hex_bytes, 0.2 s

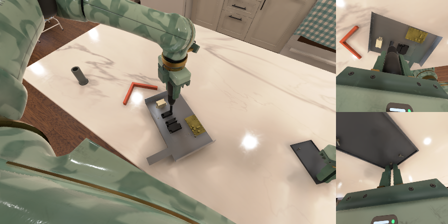R 545 580 93, -16 90 -39, 92 0 -38, 9. L 15 418 347, -2 100 0, 50 1 -86, 34. Base. Head 28 58. Camera 601, 0 85 53, 100 0 0

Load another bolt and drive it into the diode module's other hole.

80D80381C800800800EA57FD7FE807800800800C6D800800800800800
